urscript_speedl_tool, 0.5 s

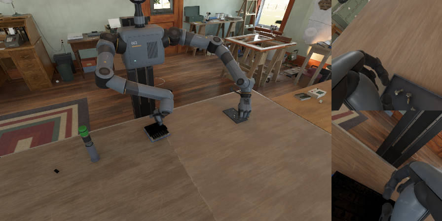R -57 700 796, 0 100 0, -36 0 93, 0, tips 17 33 107, 25 55 110, 6 45 63, -14 43 56. L 484 697 837, 0 100 0, 12 0 99, 5, tips 17 -31 108, 25 -61 109, 6 -44 75, -13 -40 67. Base. Camera 722, -1 60 80, 100 2 0

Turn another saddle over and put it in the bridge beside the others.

speedl(in_tool([-0.001, 0.003, 0.000, 0.00, 0.00, 0.00]), a=5) # right
rq_move(255) # right
set_thumb([0.000, 0.000, 0.000]) # right
set_index([0.000, 0.000, 0.000]) # right
set_middle([0.000, 0.000, 0.000]) # right
set_ring([0.000, 0.000, 0.000]) # right
speedl(in_tool([0.000, 0.000, 0.000, 0.00, 0.00, 0.00]), a=5) # left
rq_move(243) # left
set_thumb([0.000, 0.000, 0.000]) # left
set_index([0.000, 0.000, 0.000]) # left
set_middle([0.000, 0.000, 0.000]) # left
set_ring([0.000, 0.000, 0.000]) # left
set_base([0.000, 0.000, 0.000])
